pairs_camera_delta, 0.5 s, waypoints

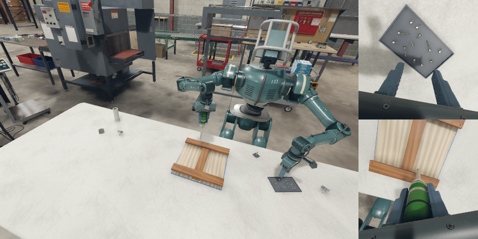R 138 7 1008, -4 82 56, -99 6 -16, 31. L 576 291 952, -4 82 57, -85 27 -45, 50. Base. Camera 1595, 4 -82 -56

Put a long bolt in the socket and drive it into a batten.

R: position x=+0 y=-1 z=+0 rotation rx=+0.1 ry=-0.1 rz=+0.3 grip=-31 | L: position x=-5 y=+20 z=+3 rotation rx=+0.2 ry=-12.4 rz=-8.6 grip=-41 | base forward=+0 left=+0 turn_left=+0.0
